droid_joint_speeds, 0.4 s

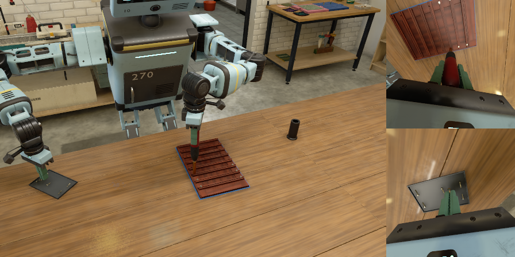R joints 48 93 -47 113 -97 65 73, 356 -502 796, 1 1 -100, -77 -64 -1, 2. L joints 115 15 -83 86 -93 96 -49, 522 30 946, 0 0 -100, 87 -49 0, 30. Torso joints 400. Base. Camera 1350 -306 1604, -76 30 -57, 36 93 1

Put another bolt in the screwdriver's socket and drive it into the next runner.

[0.08, -0.25, 0.15, 0.30, -0.11, 0.29, -0.28, 1.00, 0.00, 0.00, 0.00, 0.00, 0.00, 0.00, 0.00, 1.00, 0.000, 0.000, 0.000, 0.000]
